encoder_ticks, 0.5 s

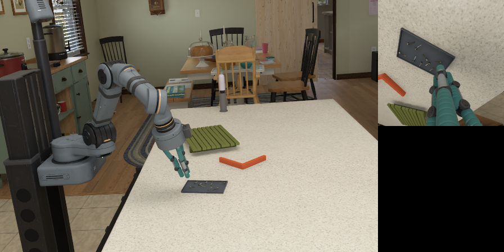R joints 20 25 27 89 -1 83 -47, 543 -231 69, 20 31 -93, -46 -81 -37, 12. Torso joints 554. Base. Camera 714 -1645 631, -10 96 -27, 99 8 -8
2275,2327,2350,3062,2035,2997,1509,12,554,0,0,2048

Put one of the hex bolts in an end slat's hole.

2297,2299,2345,3062,2034,3001,1516,12,613,0,0,2048
